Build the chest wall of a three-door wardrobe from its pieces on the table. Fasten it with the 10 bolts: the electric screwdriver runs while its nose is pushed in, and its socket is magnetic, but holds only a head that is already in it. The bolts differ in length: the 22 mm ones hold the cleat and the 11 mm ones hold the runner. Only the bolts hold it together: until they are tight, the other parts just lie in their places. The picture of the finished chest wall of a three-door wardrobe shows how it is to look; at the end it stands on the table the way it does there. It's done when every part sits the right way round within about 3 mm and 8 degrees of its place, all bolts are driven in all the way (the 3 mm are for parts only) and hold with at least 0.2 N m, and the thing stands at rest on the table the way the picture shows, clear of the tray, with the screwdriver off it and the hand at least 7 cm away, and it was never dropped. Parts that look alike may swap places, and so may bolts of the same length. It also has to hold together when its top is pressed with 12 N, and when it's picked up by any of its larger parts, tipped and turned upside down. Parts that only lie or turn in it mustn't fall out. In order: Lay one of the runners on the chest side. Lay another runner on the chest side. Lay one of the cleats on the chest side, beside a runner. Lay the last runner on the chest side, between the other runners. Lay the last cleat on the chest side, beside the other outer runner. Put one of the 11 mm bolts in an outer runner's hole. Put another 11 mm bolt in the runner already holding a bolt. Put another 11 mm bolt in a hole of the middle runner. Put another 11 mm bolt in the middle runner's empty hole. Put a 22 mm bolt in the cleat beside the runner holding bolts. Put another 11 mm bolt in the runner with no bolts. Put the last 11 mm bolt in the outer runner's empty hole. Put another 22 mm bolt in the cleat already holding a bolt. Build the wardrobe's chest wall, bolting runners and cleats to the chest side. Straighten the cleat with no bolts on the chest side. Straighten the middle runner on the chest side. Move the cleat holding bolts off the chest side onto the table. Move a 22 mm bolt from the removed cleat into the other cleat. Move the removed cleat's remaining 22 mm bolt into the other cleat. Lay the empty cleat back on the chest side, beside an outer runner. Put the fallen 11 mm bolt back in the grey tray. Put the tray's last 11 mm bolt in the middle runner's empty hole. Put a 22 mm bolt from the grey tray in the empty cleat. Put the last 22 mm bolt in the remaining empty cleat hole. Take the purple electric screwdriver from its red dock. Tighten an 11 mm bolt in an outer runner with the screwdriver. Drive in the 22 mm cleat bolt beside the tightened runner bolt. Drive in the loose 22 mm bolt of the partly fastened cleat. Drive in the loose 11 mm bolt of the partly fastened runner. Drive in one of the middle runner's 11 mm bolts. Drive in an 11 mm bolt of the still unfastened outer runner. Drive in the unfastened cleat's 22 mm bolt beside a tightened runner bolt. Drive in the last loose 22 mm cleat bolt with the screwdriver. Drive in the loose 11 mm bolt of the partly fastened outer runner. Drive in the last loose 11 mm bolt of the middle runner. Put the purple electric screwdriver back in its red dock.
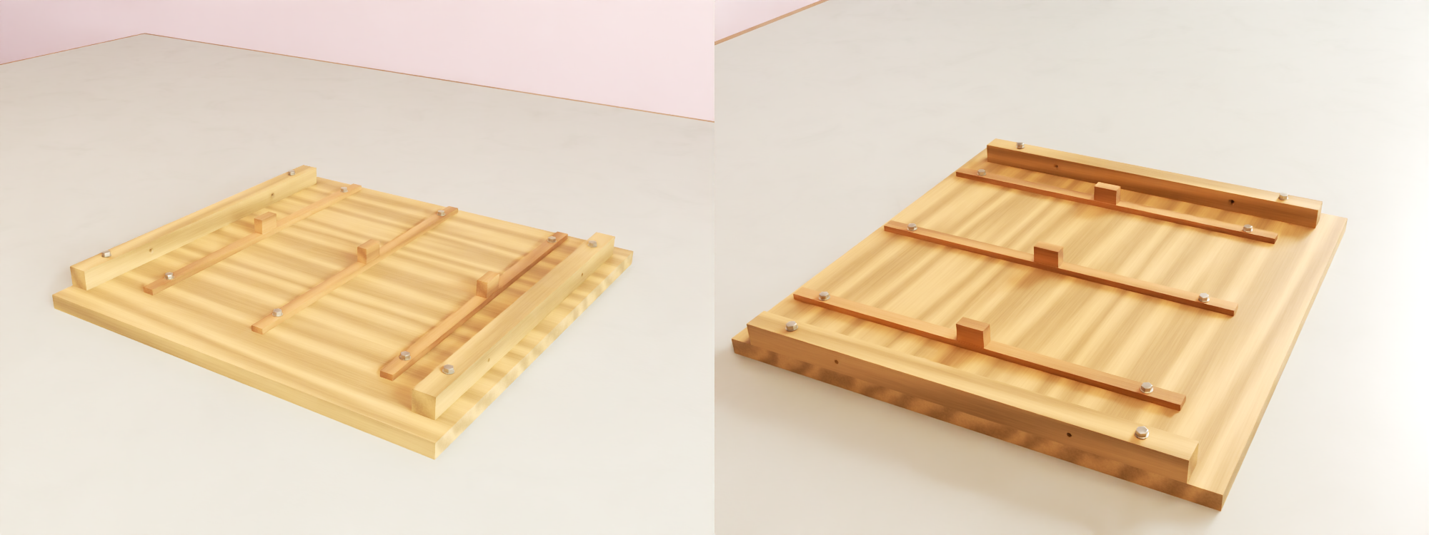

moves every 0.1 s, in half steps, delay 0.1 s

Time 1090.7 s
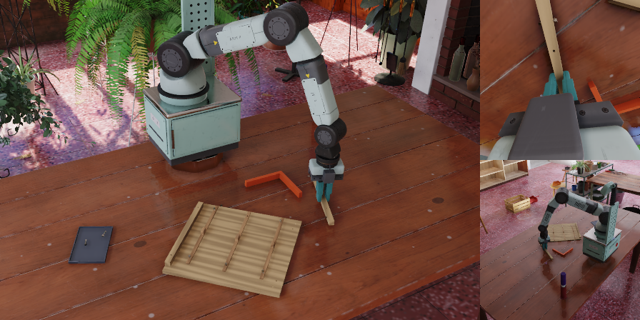C532 R566762609500600500400500490014e532632630

R500502500
R500502500
R500504500
hold
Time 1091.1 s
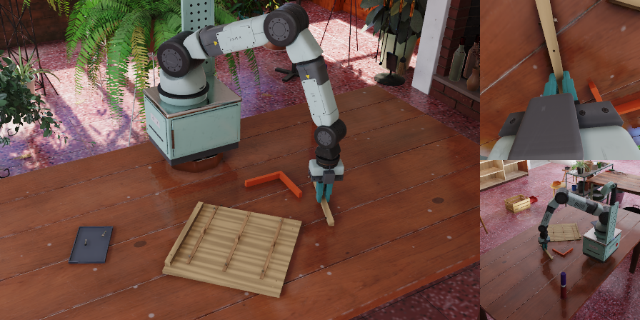C532 R566763609500600500400500490014e532633630

R500502500
R500502500
R500504500
hold
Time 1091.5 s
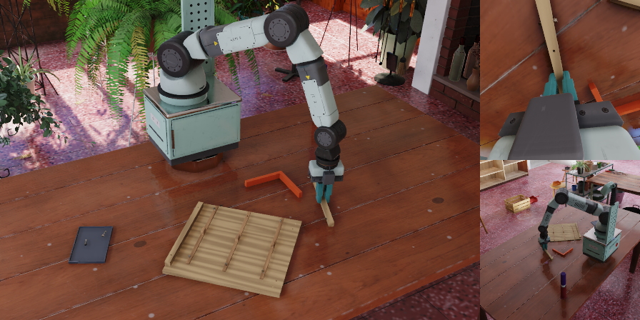C532 R566763609500600500400500490014e532633630

hold
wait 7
R500502500
hold
R500504500
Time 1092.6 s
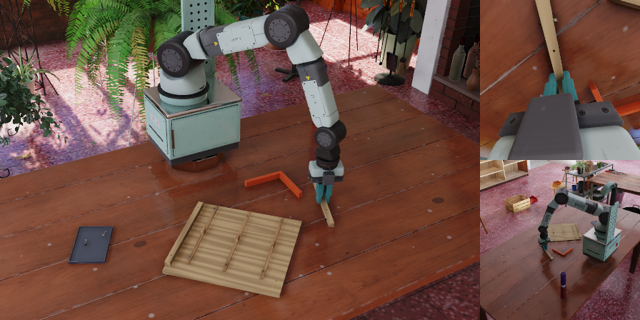C532 R566764609500600500400500490014e533633630

R500504500500498500500
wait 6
R500502500500500500500
hold
hold
